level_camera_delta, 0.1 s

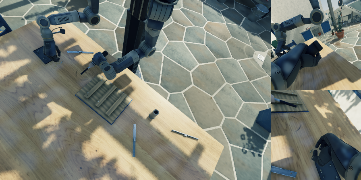R -390 854 610, 14 98 13, -1 14 -99, 2, tips 18 34 106, 18 59 108, 6 43 74, -10 40 66, -21 39 60. L -109 843 631, -8 86 51, 62 44 -64, 0, tips 36 -63 103, 20 -36 70, 5 -35 71, -9 -30 66, -21 -29 65. Base. Camera 907, 15 89 42, 99 -17 0

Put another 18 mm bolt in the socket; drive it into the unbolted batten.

R500500500497469496501t500500500i500501500m500500500r500500499l500500500 L500499500499500500500t499498499i501492486m499491488r498488490l499488482 B500500500
